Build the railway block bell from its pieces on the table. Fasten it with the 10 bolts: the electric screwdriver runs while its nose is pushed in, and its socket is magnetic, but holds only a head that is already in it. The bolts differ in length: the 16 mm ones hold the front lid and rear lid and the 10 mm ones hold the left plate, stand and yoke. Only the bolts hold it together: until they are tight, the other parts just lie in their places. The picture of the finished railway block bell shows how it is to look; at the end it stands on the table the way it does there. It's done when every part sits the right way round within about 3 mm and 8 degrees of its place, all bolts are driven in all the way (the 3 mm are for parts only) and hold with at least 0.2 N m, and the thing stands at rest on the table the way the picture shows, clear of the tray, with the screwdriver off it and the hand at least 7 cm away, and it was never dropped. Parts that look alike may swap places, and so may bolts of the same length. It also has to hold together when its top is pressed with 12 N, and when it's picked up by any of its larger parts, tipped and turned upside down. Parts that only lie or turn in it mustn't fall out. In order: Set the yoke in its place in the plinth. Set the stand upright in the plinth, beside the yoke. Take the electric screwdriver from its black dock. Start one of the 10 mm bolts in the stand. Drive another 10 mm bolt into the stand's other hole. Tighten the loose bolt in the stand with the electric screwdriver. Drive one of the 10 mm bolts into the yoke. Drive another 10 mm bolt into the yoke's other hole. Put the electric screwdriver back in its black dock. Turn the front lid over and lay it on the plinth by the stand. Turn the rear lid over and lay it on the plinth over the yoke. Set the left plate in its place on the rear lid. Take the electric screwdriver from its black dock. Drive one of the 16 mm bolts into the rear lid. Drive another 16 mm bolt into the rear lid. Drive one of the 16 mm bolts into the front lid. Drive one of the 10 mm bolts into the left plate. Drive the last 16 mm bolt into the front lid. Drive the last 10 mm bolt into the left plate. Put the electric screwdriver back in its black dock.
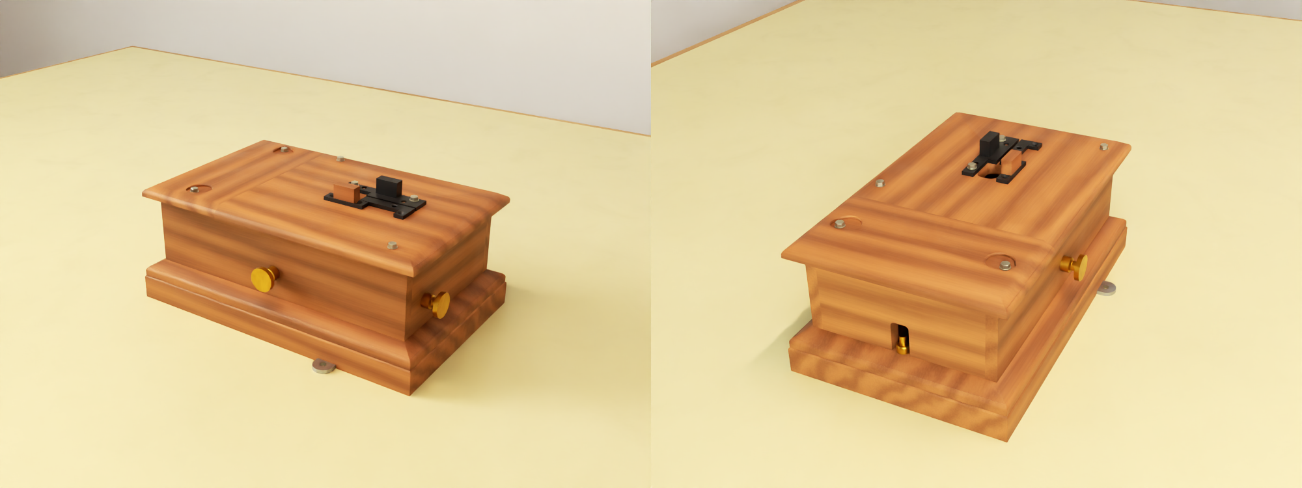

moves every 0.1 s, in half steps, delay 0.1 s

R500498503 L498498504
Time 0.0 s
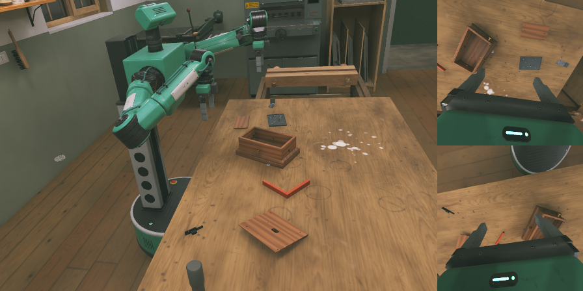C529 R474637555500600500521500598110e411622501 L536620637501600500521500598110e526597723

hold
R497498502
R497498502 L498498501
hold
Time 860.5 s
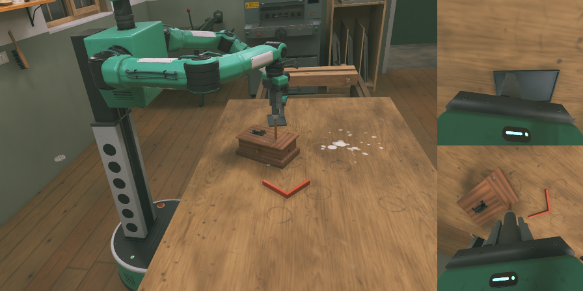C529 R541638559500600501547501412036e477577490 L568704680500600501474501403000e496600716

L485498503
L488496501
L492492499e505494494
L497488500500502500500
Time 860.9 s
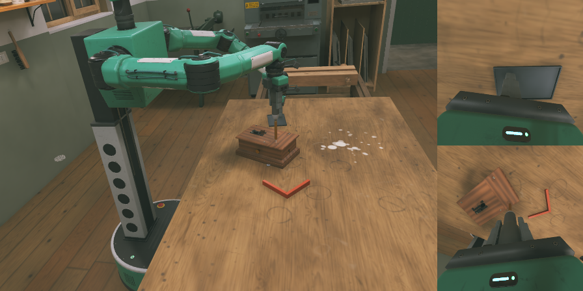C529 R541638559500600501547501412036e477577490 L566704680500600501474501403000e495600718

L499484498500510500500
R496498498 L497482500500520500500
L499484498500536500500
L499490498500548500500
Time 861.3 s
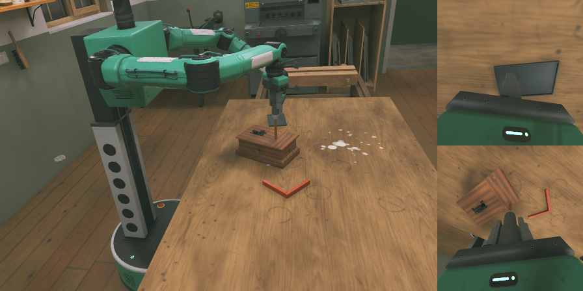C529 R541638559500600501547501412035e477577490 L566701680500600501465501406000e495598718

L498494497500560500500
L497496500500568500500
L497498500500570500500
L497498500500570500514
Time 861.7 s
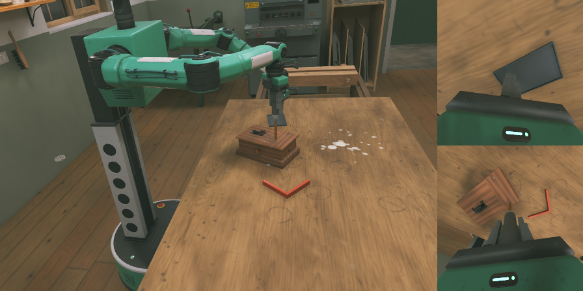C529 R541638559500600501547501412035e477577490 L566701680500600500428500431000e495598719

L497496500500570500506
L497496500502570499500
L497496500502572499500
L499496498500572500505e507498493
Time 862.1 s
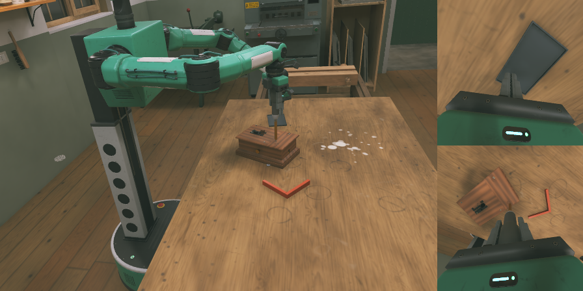C529 R541638559500600501547501412035e477577490 L566701680500600501403501475002e495598719

L499494498500570500500
L499494498500570500500
L497496500500570500500
L496498501500570500500
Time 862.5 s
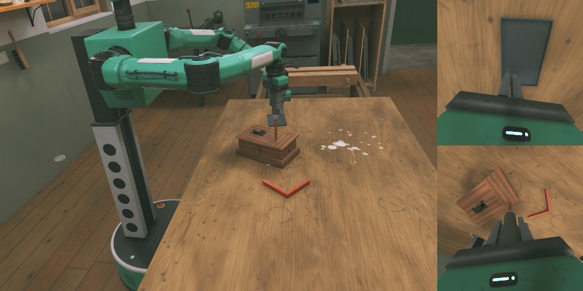C529 R542638559500600501547501412035e477577490 L566700680501600501403500526004e495597719

L497498500500570500500
L497496500500570500504
L497496500500572500500
L497496500500572500500
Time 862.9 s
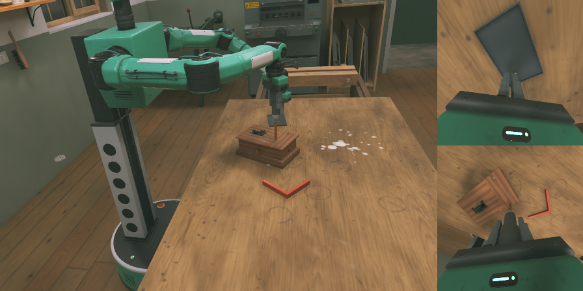C529 R541638559500600501547501412035e477577490 L566700680501600500428500570006e494598719

L496496498500572500500e506500491
L498496497500570500500
L498496497500570500500
L496500498500570500503
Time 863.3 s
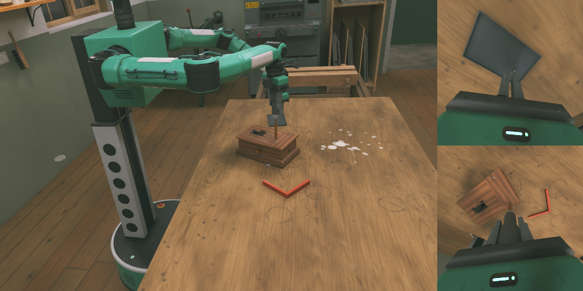C529 R541638559500600501547501412035e477577490 L566700680500600500472500596006e494598719

L497498500500568500500
L498500501500562500500
L498502501500548500500
L499504498500534500500
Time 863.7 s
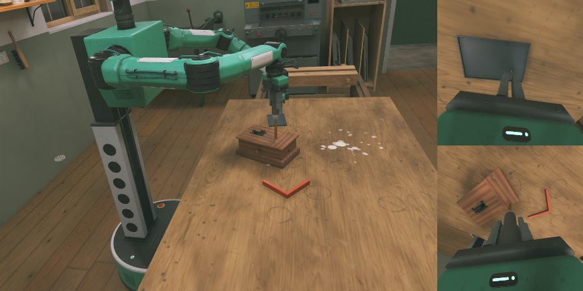C529 R541638559500600501547501412035e477577490 L566701681500600500518500598008e494599719

L498504497502520499500
L496502498
L496500501500502500500
hold
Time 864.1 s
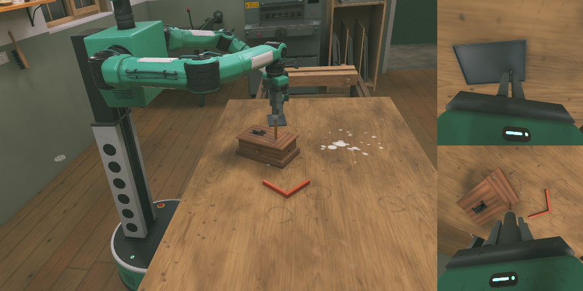C529 R541638559500600501547501412035e477577490 L566702680500600500531500595008e495599719

L497498500
hold
hold
hold
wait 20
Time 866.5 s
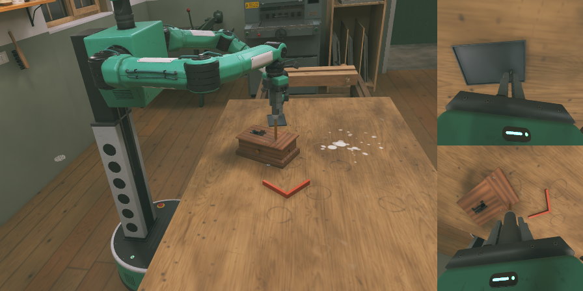C529 R541638559500600501547501412035e477577490 L566702680500600500531500595008e494600719

hold
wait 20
R499498498
R499502498
R499506498
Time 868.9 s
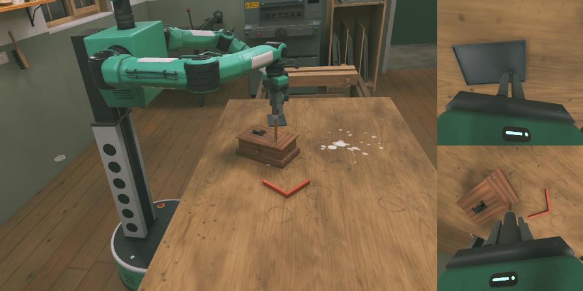C529 R542638559500600501547501412035e477577490 L566702680500600500531500595008e494600719

R498506497
R498506497
R496506498
R497504500
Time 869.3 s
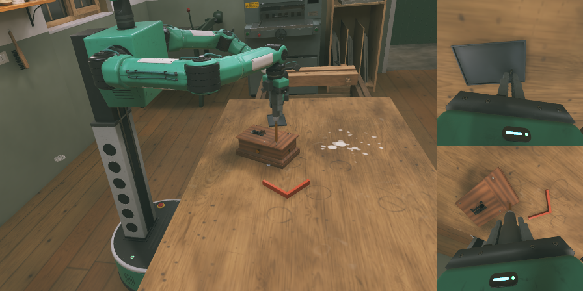C529 R542640558500600501547501412035e477578491 L566702680500600500531500595008e494600719

R497502500
R497502500
R496502498
R496502498
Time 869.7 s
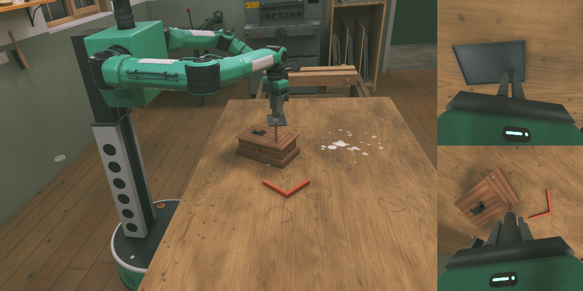C529 R542641559500600501547501412035e477579491 L566702680500600500531500595008e494600719

R496502498
R494504499
R494504499
hold
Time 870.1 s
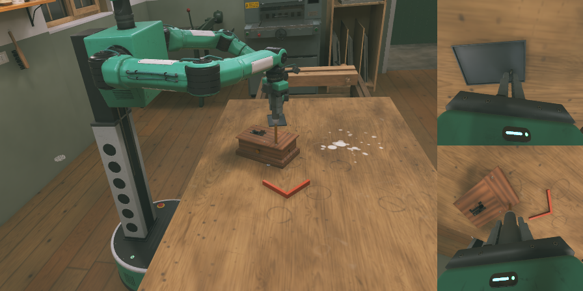C529 R541643559500600501547500412035e477580491 L566702680500600500531500595008e494600719

R496498498
hold
hold
hold
hold
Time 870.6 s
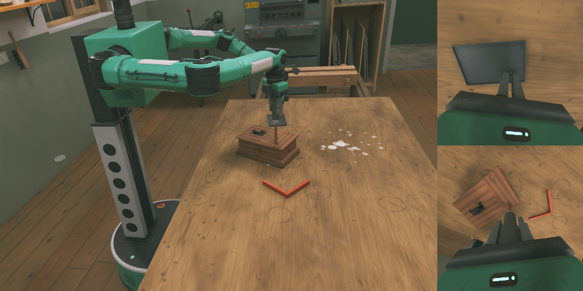C529 R541643559501600501547500412035e477580490 L566702680500600500531500595008e494600719

hold
hold
hold
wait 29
R496498498 L497498500500504500500
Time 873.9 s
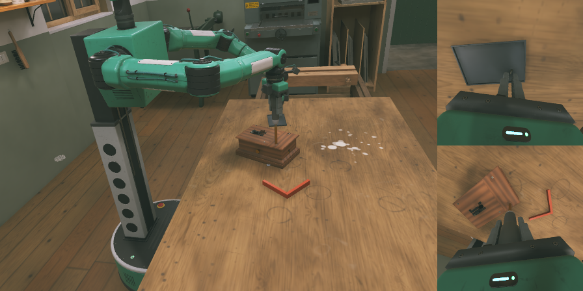C529 R541643559500600501547501412035e477580490 L566702680500600500531500595008e494600719

R496500498 L499500498500508497500
R496504498 L499502498500512497500
R496508498 L496504498500512500500
R495510496 L498506497500510500500
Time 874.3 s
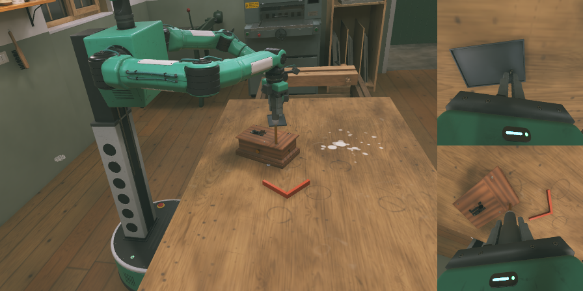C529 R541644559501600501547500412035e477580490 L566703681501600500537500593008e494600719

R495510496 L500508497
R498510497 L500506497
L499504498
hold
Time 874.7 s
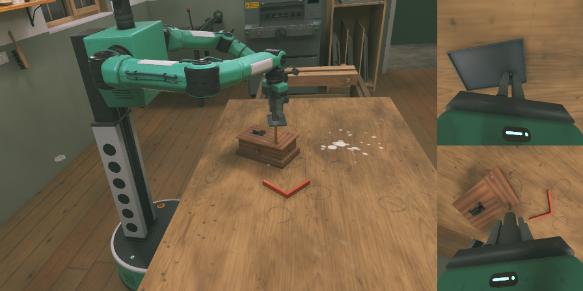C529 R541644558501600501547501412035e477581490 L566705680500600500540500592008e495601718

hold
L498498497500500500492
hold
R498508497
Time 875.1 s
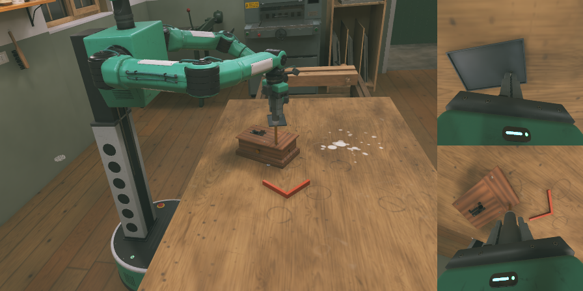C529 R541644558501600501547501412035e477581490 L566705680500600500540500592002e495601718

hold
hold
hold
hold
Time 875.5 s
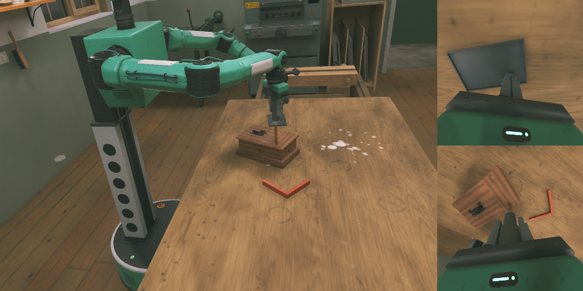C529 R542645558500600501547501412035e477581490 L566705680500600500540500592002e495601718

hold
hold
R496508498
hold
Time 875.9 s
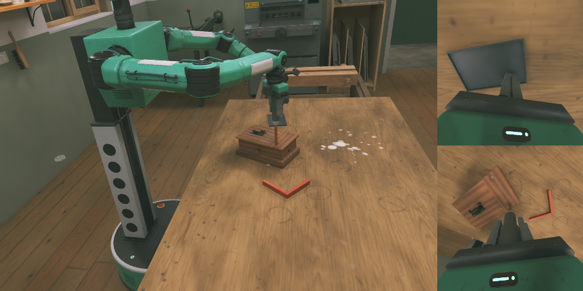C529 R542645558500600501547501412035e477581490 L566705680500600500540500592002e495601718

hold
hold
hold
R497506500
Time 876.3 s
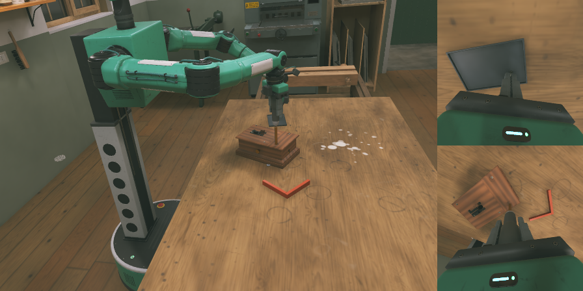C529 R541645558500600501547501412035e477581490 L566705680500600500540500592002e495601718

R499506498
R499508498
hold
hold
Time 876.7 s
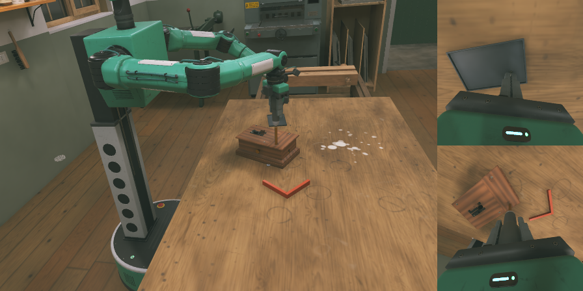C529 R542645559500600501547501412035e477581491 L566705680500600500540500592002e495601718

hold
R498508497
hold
hold
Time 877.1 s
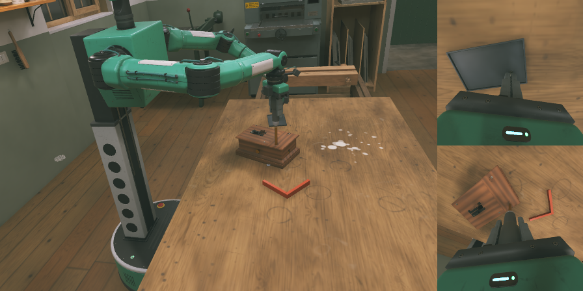C529 R542645559500600501547501412035e477581491 L566705680500600500540500592002e495601718

hold
hold
hold
hold
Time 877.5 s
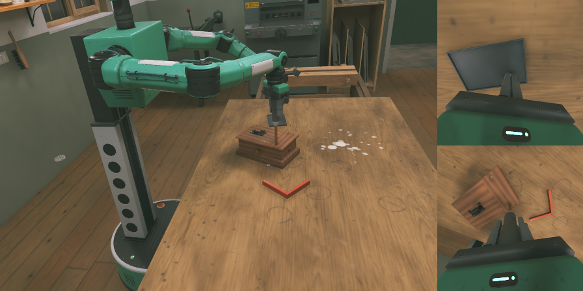C529 R542645559500600501547501412035e477581491 L566705680500600500540500592002e495601718

R497508500
hold
hold
hold
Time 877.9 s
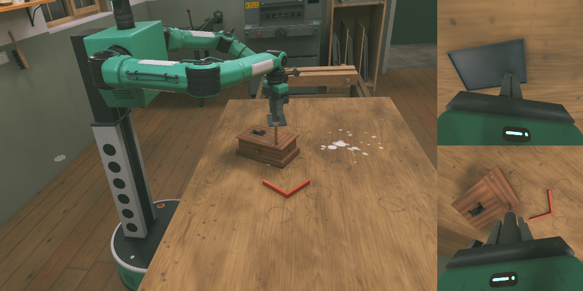C529 R542645559500600500547500412035e477581491 L566705680500600500540500592002e495601718

R499508498
hold
R497508500
hold
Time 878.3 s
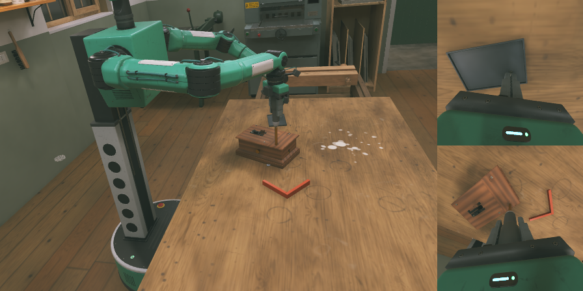C529 R542646559500600500547500412035e477581491 L566705680500600500540500592002e495601718

R498508497
hold
hold
hold
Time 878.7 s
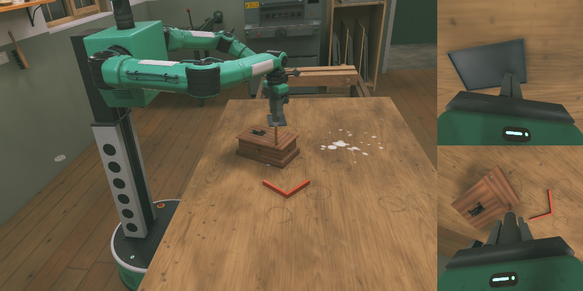C529 R542646559500600501547501412035e477581491 L566705680500600500540500592002e495601718

hold
hold
hold
hold
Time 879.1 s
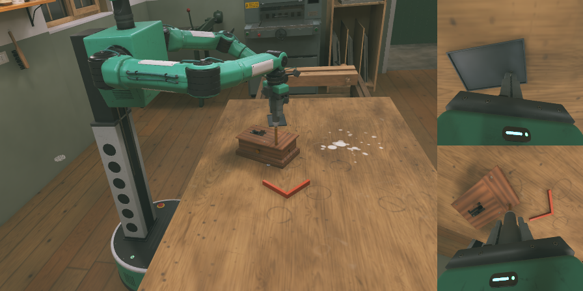C529 R542646559500600501547501412035e477581491 L566705680500600500540500592002e495601718

hold
hold
hold
hold
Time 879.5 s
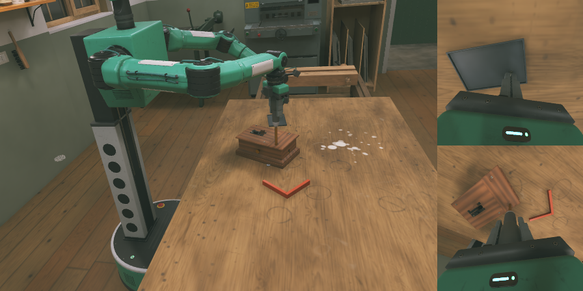C529 R542646559500600501547501412035e477581491 L566705680500600500540500592002e495601718

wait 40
L499496498
R498506497 L497490500
R498502497 L496482498500496500500
R498500497 L491474491499490498500
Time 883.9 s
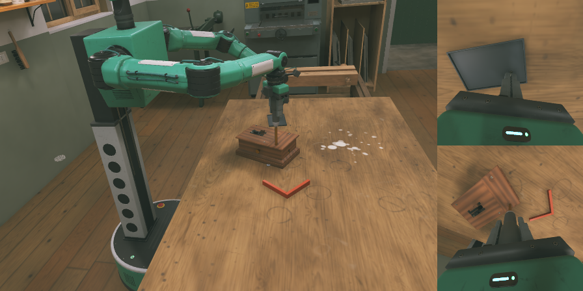C529 R542646559500600501547501412035e477581491 L566705680500600500540500592002e495601718

R498496497 L487466482496482498500e496480512
R498490497 L479460470491468497500
R497482500500500500500 L474458459486454498500
R497470507504500502500 L470458453482442498500
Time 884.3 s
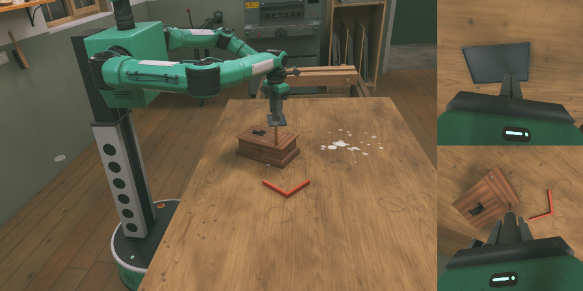C529 R542645559500600501547501412035e477581491 L563699677502600497527503596002e493597722

R499454520511500505500 L468460447479436498500
R503450539519500509500 L467462445477432499500
R508446558526500513500e517498535 L467462445477432502500
R512442577535500519500 L466460444475434503500
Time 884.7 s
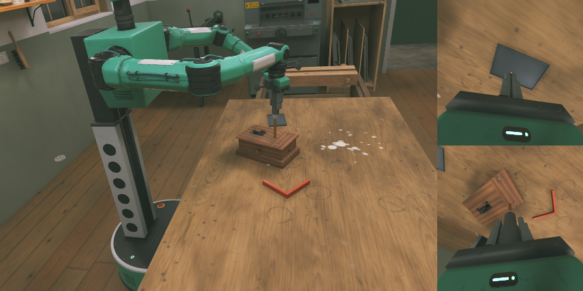C529 R542637563496600508546509412036e478580493 L557691666508599485483516597002e488594728

R513438588542500522500 L464458442473434504500
R508442592545500522500 L464460445471434508500
R507446590544500521500 L468456444471434511500
R502460579537500518500 L466458444470436513500
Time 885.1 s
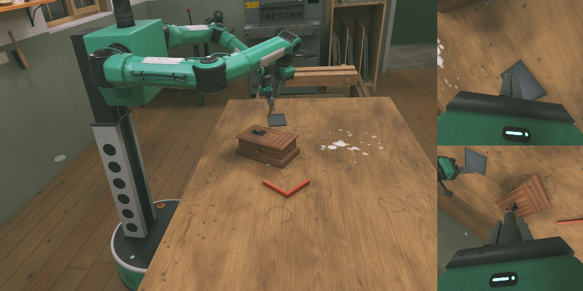C529 R545626581481592535543540419035e483582503 L551682655515595472440531573002e484591732

R498476567528500515500 L464460442469438515500
R496490549519502509500 L464460442467438516500
R494500533511502505500 L466460444467438518500
R493506517507500503500 L466458444466440521500
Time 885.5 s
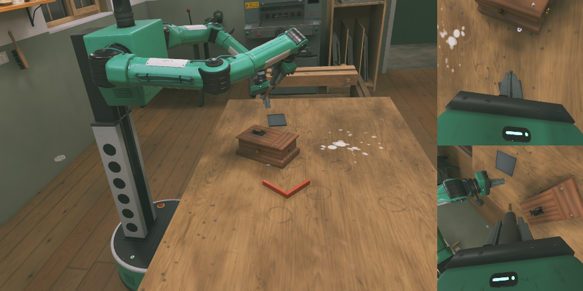C529 R546620595472580553537560430036e485586512 L544674643521589460412535531002e480591736

R493504507 L464456442464442522500
L465456446466444524500e496502505
L466458451466448524500
L468462454467454523500
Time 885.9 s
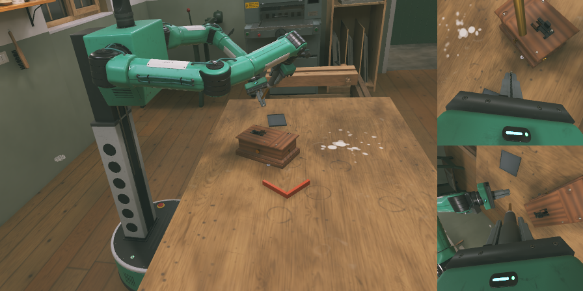C529 R546622598471578556536563431036e485588513 L537666632527582449404522484002e478592737

L473468461474462518500
L481478472482474513500
L489488484489484508500
L494494492
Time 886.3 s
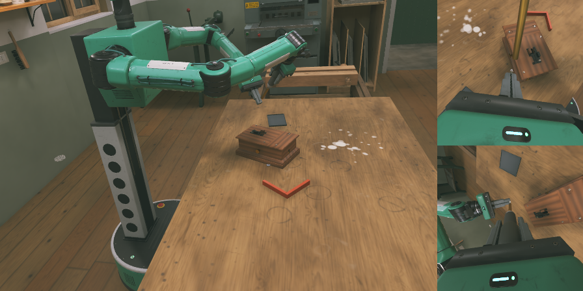C529 R545622598471578556536563431036e486589513 L532659624531575442410503456002e477594738

hold
hold
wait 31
R496498501
R495502503
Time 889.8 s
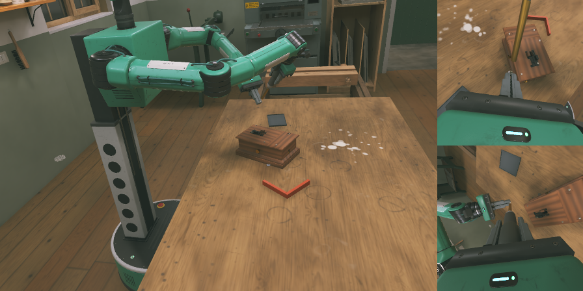C529 R546622598471578556536563431035e486589513 L532659624532574441412501453002e477595738

R492506506
R489510508
R489512508
R492510506
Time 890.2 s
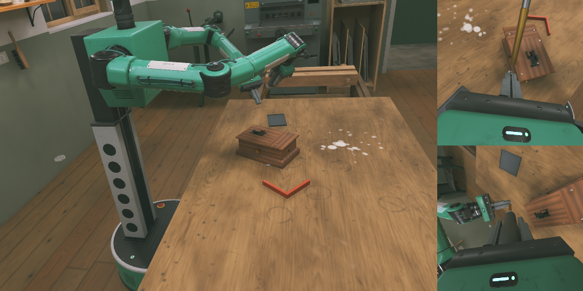C529 R545624599471578556536563431035e485590513 L532659624532574441412501453002e477595738

R493506505
R495504503
R494502502
R494500502
